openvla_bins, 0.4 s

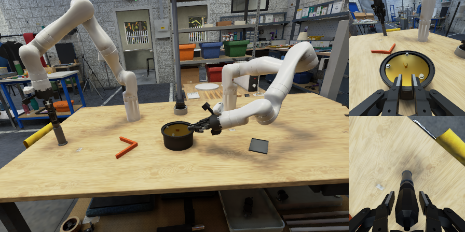R -635 -3 935, 6 92 40, -59 -29 76, 52. L 92 51 851, -79 21 58, 48 -38 79, 20. Camera 501, -7 -92 -40

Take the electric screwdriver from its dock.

128 128 128 128 128 128 36 128 128 128 128 128 128 59
